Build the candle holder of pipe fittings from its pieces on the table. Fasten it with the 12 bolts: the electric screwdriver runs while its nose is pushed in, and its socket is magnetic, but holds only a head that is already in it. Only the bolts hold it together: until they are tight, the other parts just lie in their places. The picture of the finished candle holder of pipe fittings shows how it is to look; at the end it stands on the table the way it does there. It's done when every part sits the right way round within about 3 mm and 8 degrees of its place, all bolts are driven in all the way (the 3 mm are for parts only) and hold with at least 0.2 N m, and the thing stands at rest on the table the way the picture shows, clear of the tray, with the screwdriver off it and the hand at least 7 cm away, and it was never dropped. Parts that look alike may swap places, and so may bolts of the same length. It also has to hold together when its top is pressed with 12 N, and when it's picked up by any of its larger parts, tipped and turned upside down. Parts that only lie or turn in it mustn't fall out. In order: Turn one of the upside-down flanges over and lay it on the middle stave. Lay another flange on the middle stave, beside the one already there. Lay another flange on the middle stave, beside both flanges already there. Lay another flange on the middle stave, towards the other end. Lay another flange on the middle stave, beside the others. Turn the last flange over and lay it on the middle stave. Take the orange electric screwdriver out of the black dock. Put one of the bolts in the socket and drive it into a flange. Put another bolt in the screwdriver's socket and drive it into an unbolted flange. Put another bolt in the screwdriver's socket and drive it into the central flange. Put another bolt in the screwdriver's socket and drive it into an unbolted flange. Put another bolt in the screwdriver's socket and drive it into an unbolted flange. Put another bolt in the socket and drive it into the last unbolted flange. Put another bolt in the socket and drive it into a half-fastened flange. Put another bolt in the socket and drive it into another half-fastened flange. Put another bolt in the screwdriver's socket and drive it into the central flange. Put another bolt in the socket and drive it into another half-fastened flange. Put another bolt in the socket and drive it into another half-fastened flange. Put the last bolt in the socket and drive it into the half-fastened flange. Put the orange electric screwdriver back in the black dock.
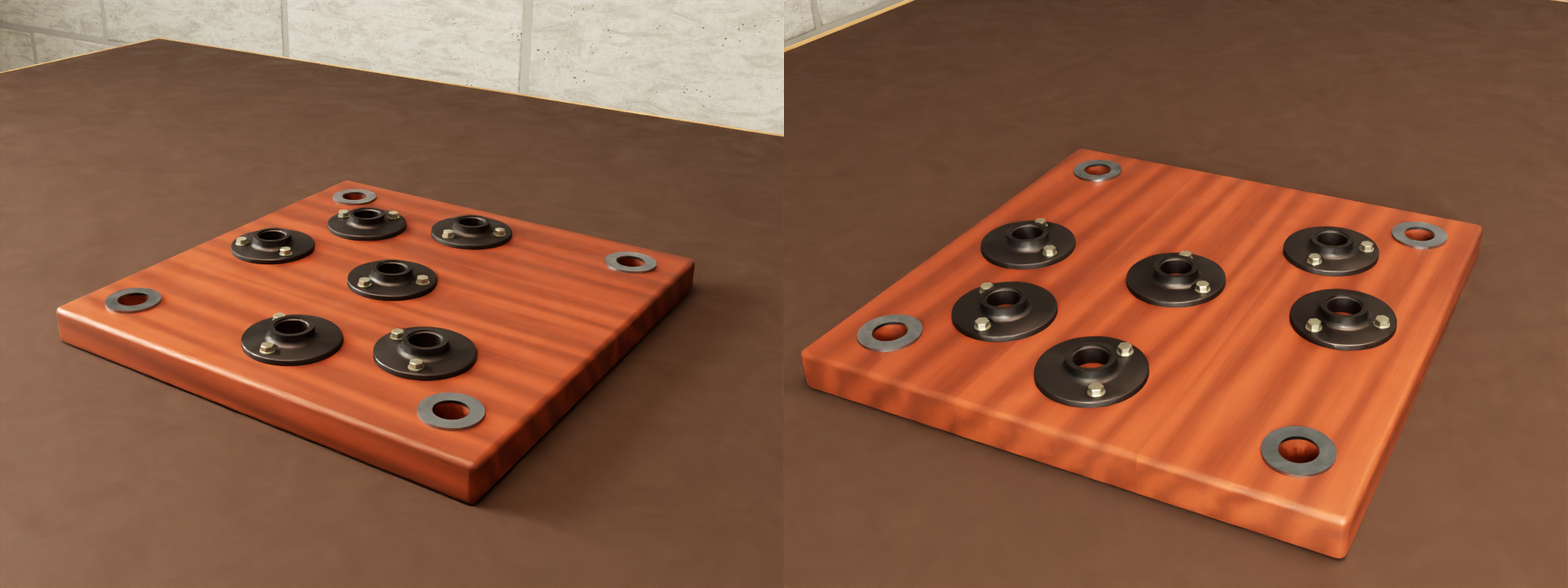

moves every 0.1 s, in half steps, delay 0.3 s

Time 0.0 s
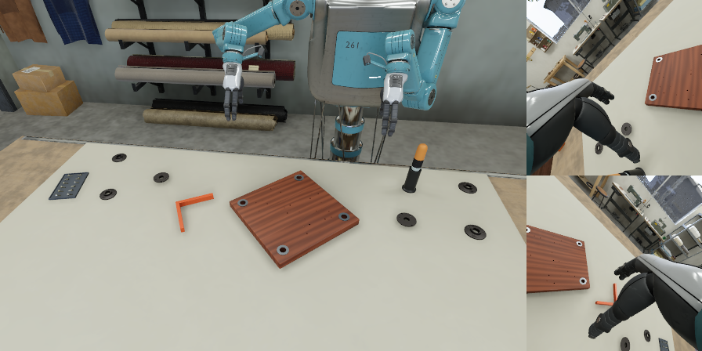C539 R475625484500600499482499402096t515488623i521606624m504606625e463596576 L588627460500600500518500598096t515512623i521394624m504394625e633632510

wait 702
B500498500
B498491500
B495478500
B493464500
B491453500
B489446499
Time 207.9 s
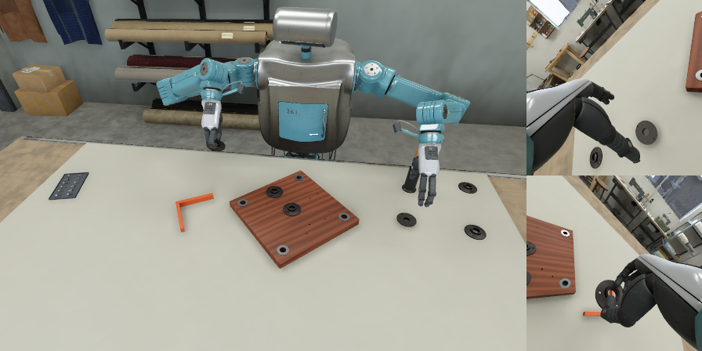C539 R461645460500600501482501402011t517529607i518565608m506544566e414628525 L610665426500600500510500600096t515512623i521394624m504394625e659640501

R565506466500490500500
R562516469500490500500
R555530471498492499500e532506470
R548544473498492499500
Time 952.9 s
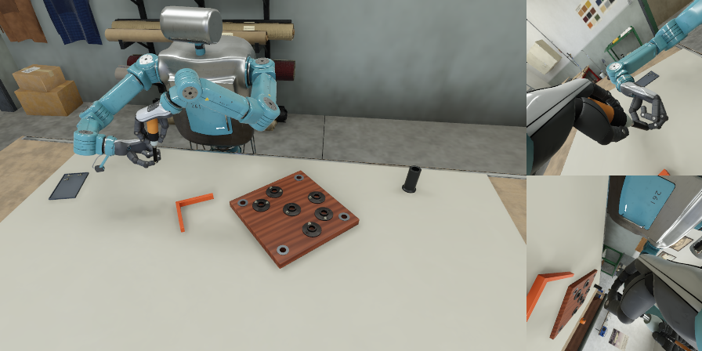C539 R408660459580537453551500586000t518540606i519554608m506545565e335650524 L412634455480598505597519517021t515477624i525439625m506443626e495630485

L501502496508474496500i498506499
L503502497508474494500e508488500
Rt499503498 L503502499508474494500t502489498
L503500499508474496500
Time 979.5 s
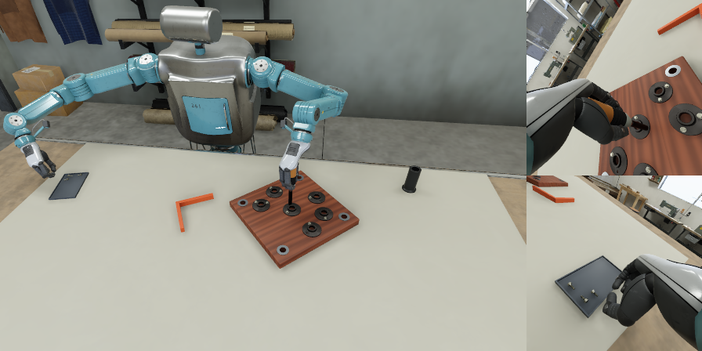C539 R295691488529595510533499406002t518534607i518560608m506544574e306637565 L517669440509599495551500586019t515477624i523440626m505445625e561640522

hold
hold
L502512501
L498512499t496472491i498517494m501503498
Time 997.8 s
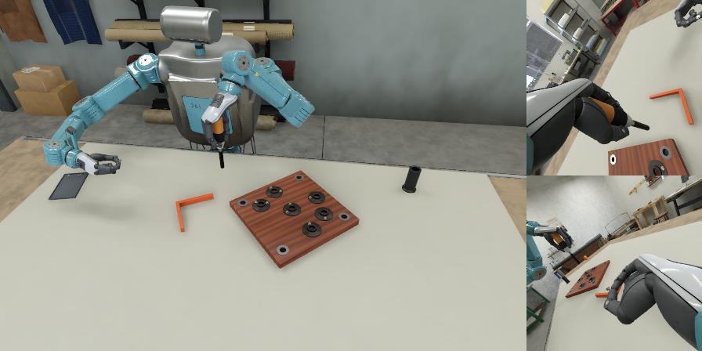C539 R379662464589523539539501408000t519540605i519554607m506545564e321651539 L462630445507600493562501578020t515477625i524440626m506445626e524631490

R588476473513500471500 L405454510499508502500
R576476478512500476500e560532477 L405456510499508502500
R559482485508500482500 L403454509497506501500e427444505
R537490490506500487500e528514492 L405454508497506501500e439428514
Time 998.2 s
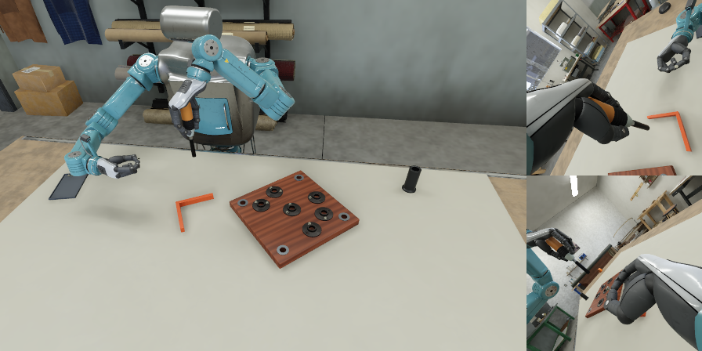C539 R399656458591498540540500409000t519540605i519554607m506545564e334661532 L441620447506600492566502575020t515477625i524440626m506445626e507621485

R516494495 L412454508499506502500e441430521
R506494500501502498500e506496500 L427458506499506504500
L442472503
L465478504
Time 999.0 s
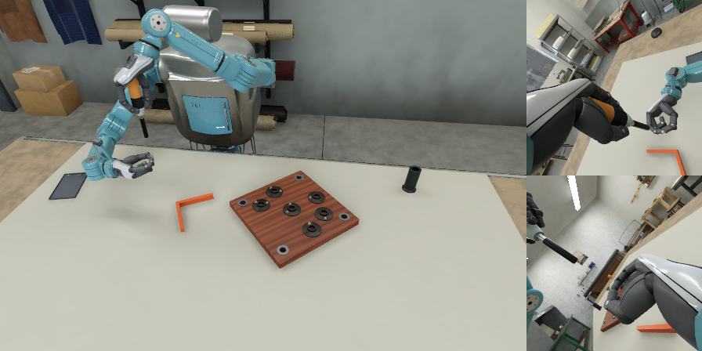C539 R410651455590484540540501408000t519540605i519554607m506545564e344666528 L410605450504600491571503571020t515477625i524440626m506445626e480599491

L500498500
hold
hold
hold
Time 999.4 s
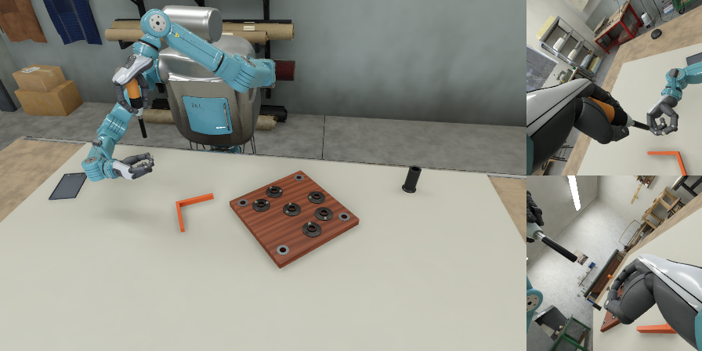C539 R410651454590484540540500409000t519540605i519554607m506545564e344666528 L410605450504599490571504570020t515477624i524440626m506445626e480599491

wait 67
Rt500503499 L500502500
L500506500
L502520501499496502500
L502536501499494502500
L502546501499494504500
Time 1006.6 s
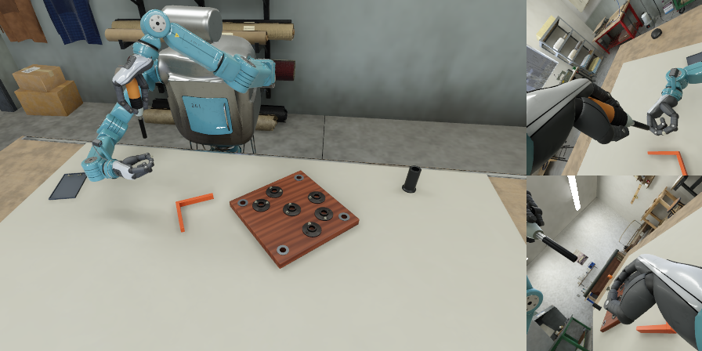C539 R410651454590484540540501409000t519540606i519554607m506545564e344666528 L410605450504599490571504570020t515477624i524440626m506445626e480600491

Ri500497499 L503552499501492504500
L502548501501494503500
L500538500499496502500
Rt501503499 L499522502
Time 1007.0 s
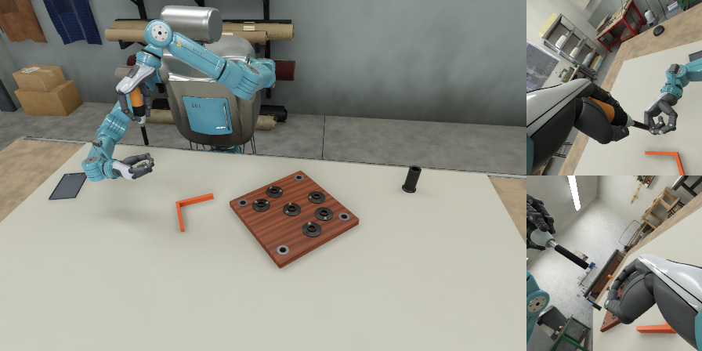C539 R410651454590484540540501409000t519540606i519554607m506545564e344666528 L410612450502599490569506572020t515477624i524440626m506445626e483605489

L500510500
L500504500
hold
hold
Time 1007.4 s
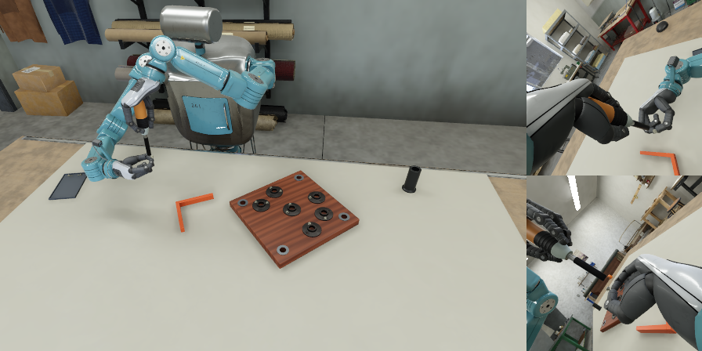C539 R410651454590484540540501409000t519540606i519554607m506545564e344666528 L410621450501599490566507575020t515477624i524440626m506445626e486612487

hold
Lt501488497
hold
hold
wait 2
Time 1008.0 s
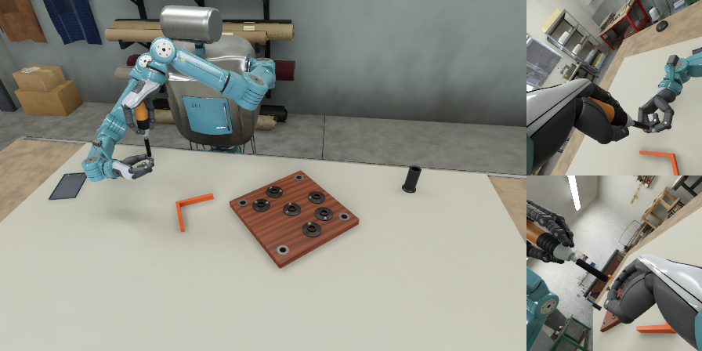C539 R410651454590484540540501409000t519540606i519554607m506545564e344666528 L410621450501599490566507575020t515477624i524440626m506445626e486612487

hold
hold
hold
Rt500503498
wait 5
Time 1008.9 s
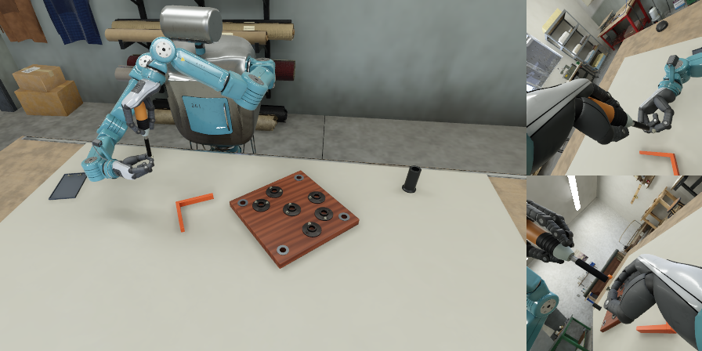C539 R410651454590484540540501409000t519540606i519554607m506545564e344666528 L410621450501599490566507575020t515478624i524440626m506445626e486612487

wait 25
Lt502488497
L501498503
L501500504t502488498
L501502509500502500500
L502504513500504500500
L502502513500504500500
L501500509
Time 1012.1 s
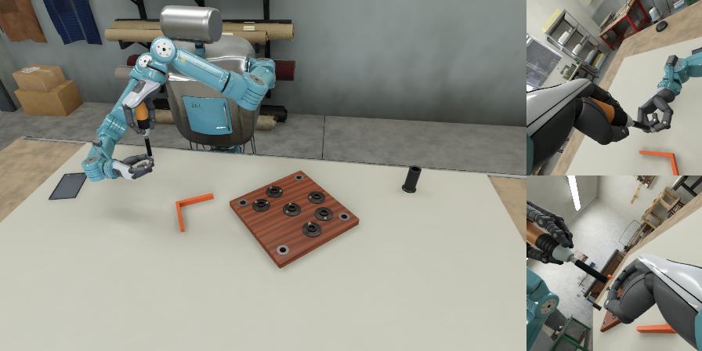C539 R410651454590484540540501409000t519540606i519554607m506545564e344666528 L410622450501599490566507575020t515478624i524440626m506445626e486612487

L499500504
hold
hold
hold
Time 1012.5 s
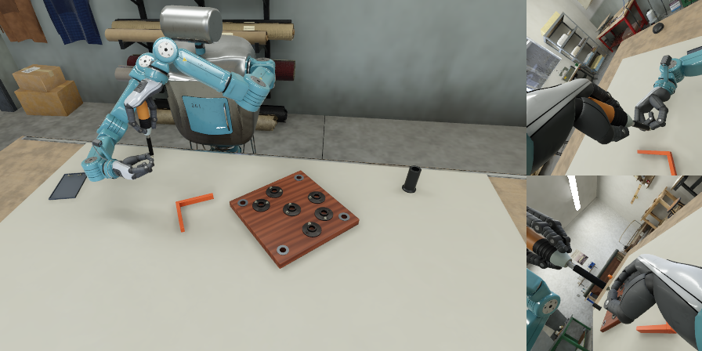C539 R410651454590484540540501409000t519540606i519554607m506545564e344666528 L411622452501599490568507573020t515478624i524440626m506445626e488613486

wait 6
L502500501
L502502501
L500502500
L500502500
L500502500
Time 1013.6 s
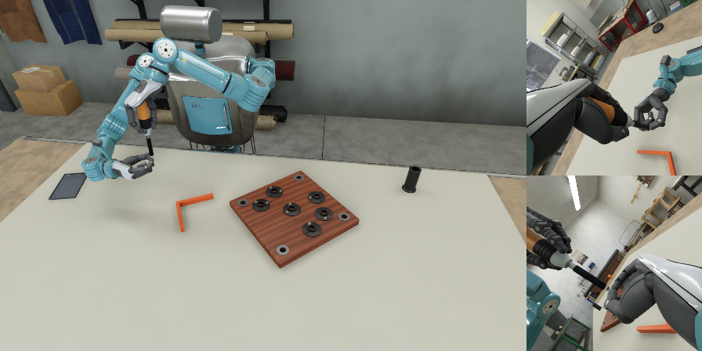C539 R410651454590484540540501409000t519540606i519554607m506545564e344666528 L410623452501599490568507573020t515478624i524440626m506445626e488613486

L500502500
L499500502
hold
L500498500
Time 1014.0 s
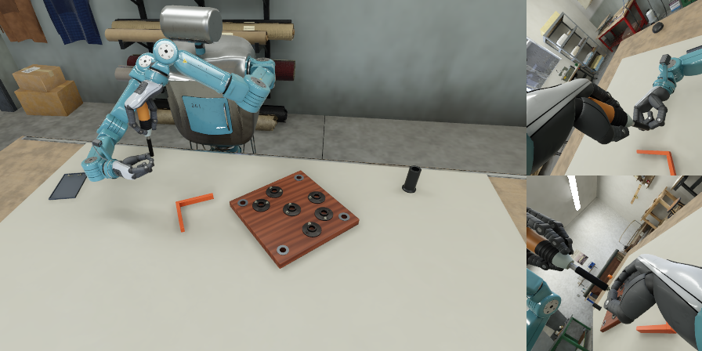C539 R410651454590484540540501409000t519540606i519554607m506545564e344666528 L410623452501599490568507573020t515478624i524440626m506445626e488614486

Rt500503498 L501498498
L501500498
hold
L501498503
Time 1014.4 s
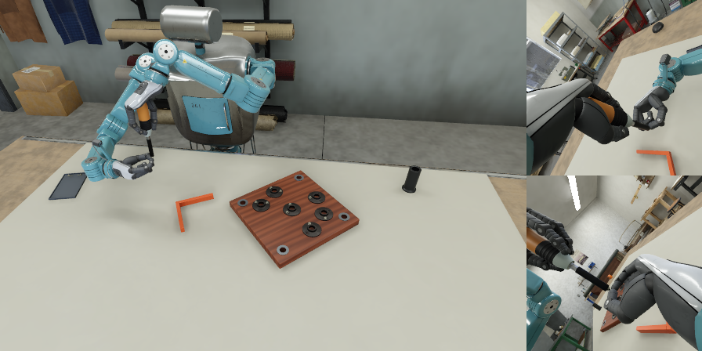C539 R410651454590484540540500409000t519540606i519554607m506545564e344666528 L410624452501599490568507573020t515478624i524440626m506445626e488614486

L501498503
hold
hold
hold
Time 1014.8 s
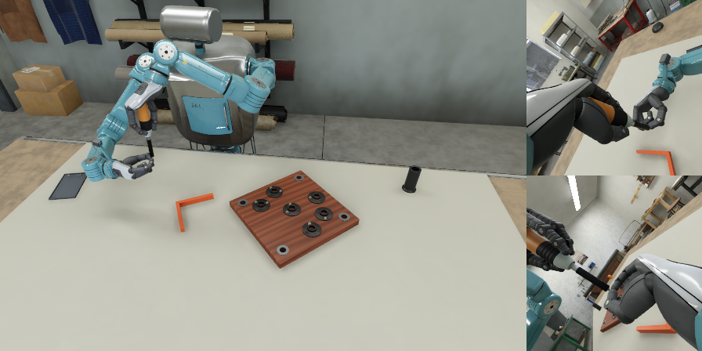C539 R410651454590484540540500409000t519540606i519554607m506545564e344666528 L411624452501599490568507573020t515478625i524440626m506445626e488614486

L500494500
L500488500
L501482498
L502478494
L501480490
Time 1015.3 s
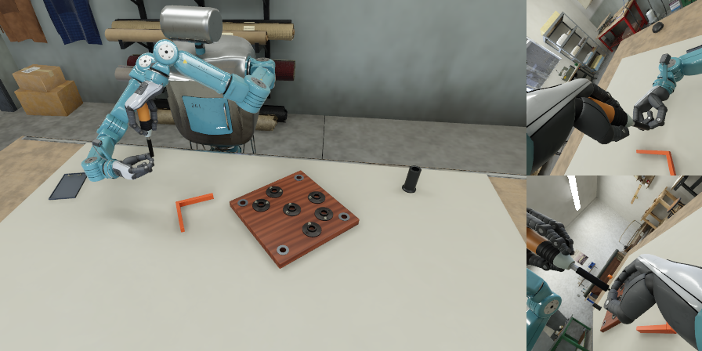C539 R410651454590484540540500409000t519540606i519554608m506545564e344666528 L411623452501599490568507573020t515478625i524440626m506445626e488614486

Rt499502499 L498486487
L497492489
L501500504
hold
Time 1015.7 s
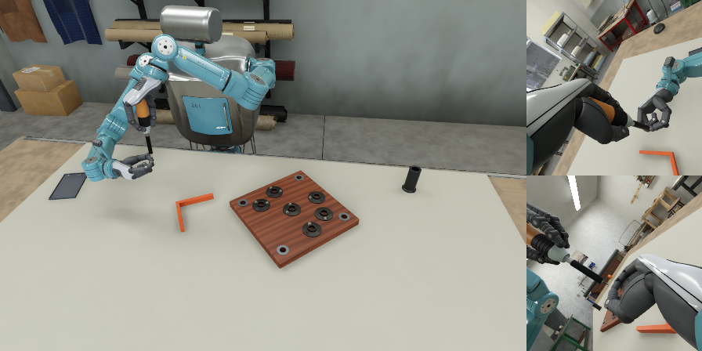C539 R410651454590484540540501409000t519541605i519553607m506545564e344666528 L411620451501599490568507573020t515478625i524440626m506445626e487612487

hold
hold
hold
hold
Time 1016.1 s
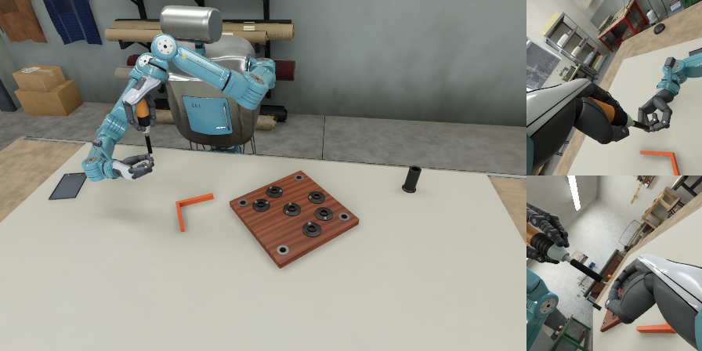C539 R410651454590484540540501409000t518541605i519553607m506545564e344666528 L411619451501599490568507573020t515478625i524440626m506445626e487612487

L500498500
hold
hold
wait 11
Lt501488497
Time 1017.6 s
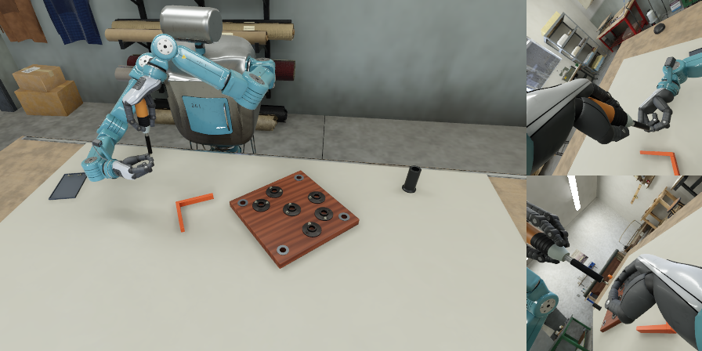C539 R410651454590484540540501409000t518541605i519553607m506545564e344666528 L411620451501599490568507573020t515478625i524440626m506445626e487612487

hold
hold
Lt501488498
hold
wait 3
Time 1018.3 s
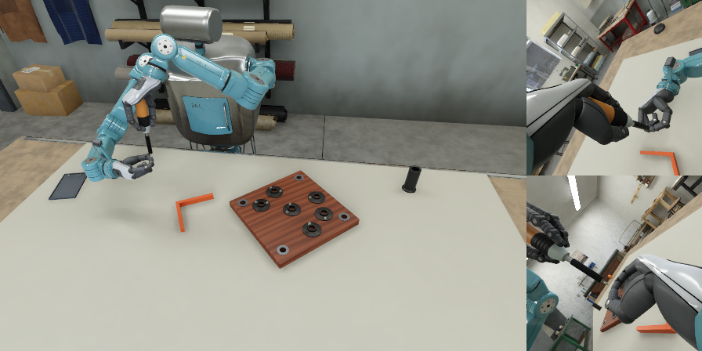C539 R410651454590484540540501409000t518541605i519553607m506545564e344666528 L411620451501599490568507573020t515478624i524440626m506445626e487612487

hold
hold
hold
hold
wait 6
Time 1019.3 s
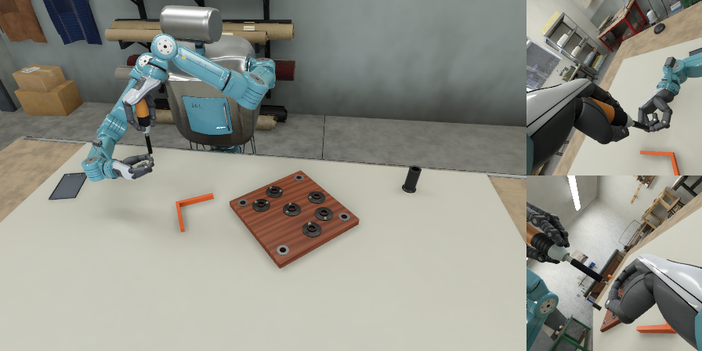C539 R410651454590484540540501409000t518541605i519553607m506545564e344666528 L411620451501599490568507573020t515478625i524440626m506445626e487612487

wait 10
Lt502487497
hold
hold
hold
hold
hold
hold
Lt502488498
hold
hold
hold
hold
hold
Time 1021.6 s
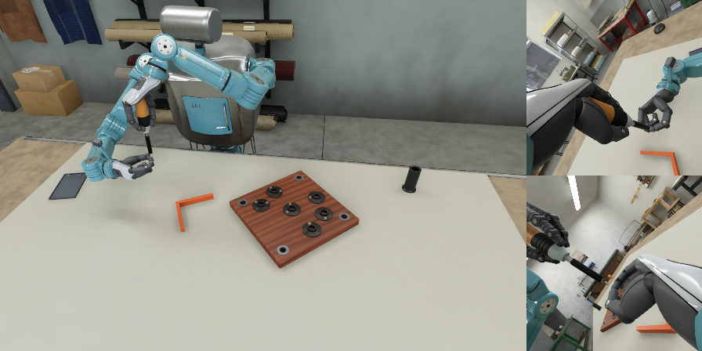C539 R410651454590484540540501409000t518541605i519553607m506545564e344666528 L411620451501599490568507573020t515478625i524440626m506445626e487612487

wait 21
R497500501 L502500501
R493502502499500502500 L507500498
R484504505498502508500 L517504493500498500500
R467508513497504516500 L537510489500496500500
R446514519495504524500m500500501 L558518481501494498500
R427518525494506532500t500499500i500501500m500499503 L577524474503492499500
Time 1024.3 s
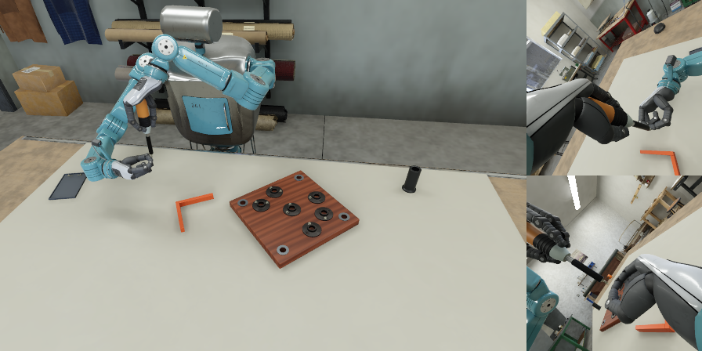C539 R409652455591485540540501408000t518541605i519553607m506545564e344666528 L412620450501599490568507573020t515478625i524440626m506445626e487612487

R415520532493508536500t500496501i500504501m500499504 L589528469503492499500
R408518534492508539500t499494501i499506501m500499508e426462548 L594528468501492498500
R408516534492506539500 L596528469501492498500
R406516533491506541500 L596528467501490498500
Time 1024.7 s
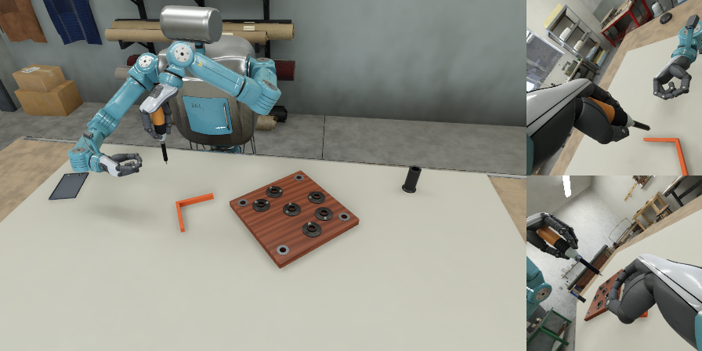C539 R396656459593505536535505407000t518541605i519553607m506544566e334663534 L425624445502600490564506577020t515478625i524440626m506445626e496616485

R408518534491508541500m500500502 L596528467501490498500e569518515
R407518536492508539500t500499500m500500502 L596528469501492496500
R409518537492508539500 L596530469503492497500
R410516535491508541500 L594532467503490499500
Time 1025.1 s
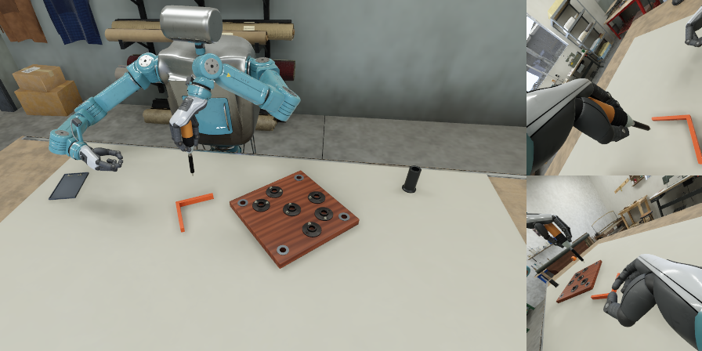C539 R376661467589534529528509404001t517536606i518559608m506543572e320655545 L446631438503599490559506581020t515478625i524440626m506445626e512623486

R410516535491506541500e467456553 L594532467501490498500
R410518535492506539500 L596530469501490498500
R410518535492508539500 L596528469501490498500
R410520535493508542500 L594530467501490498500
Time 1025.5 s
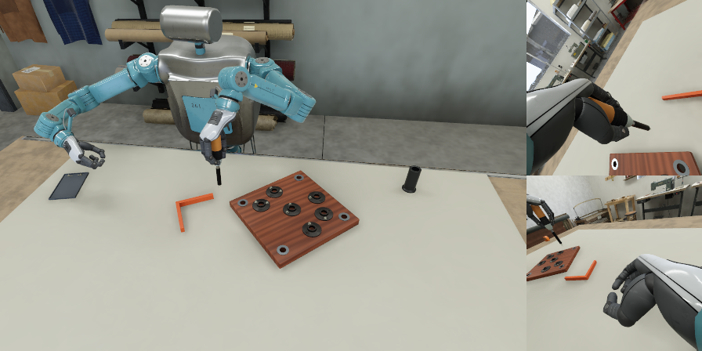C539 R356666474577561520518510402001t517535606i518559608m507543574e310647557 L466638431506600492553504584020t515478625i524440626m506445626e525627490

R410520533493508542500 L594530467501490498500
R410522533491508541500 L596528469501492498500
R412524533492508539500 L596530469501492498500
R414528534492508539500 L596530467501490498500e524500516
